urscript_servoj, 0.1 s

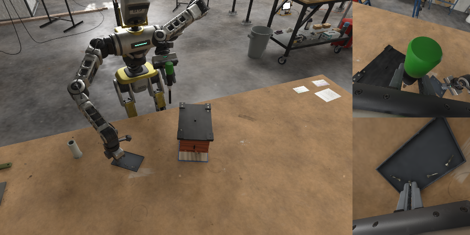R joints 70 41 -87 56 -97 73 -93, 544 -348 15, 0 0 -100, 95 32 0, 4. L joints 133 14 -111 102 -105 61 87, 522 -22 396, 78 -14 -61, -17 -98 0, 29. Torso joints 397. Base. Camera 1238 -380 960, -62 34 -71, 48 88 0
servoj([1.2199, 0.7183, -1.5199, 0.9780, -1.6877, 1.2742, -1.6211]) # right
rq_move(246) # right
servoj([2.3161, 0.2382, -1.9456, 1.7776, -1.8319, 1.0681, 1.5113]) # left
rq_move(188) # left
set_torso([0.397])
set_base([0.000, 0.000, 0.0000])

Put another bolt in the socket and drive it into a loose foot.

servoj([1.2179, 0.7149, -1.5201, 0.9714, -1.6870, 1.2721, -1.6242]) # right
rq_move(253) # right
servoj([2.3163, 0.2378, -1.9447, 1.7758, -1.8302, 1.0687, 1.5093]) # left
rq_move(255) # left
set_base([0.000, 0.000, -0.0003])
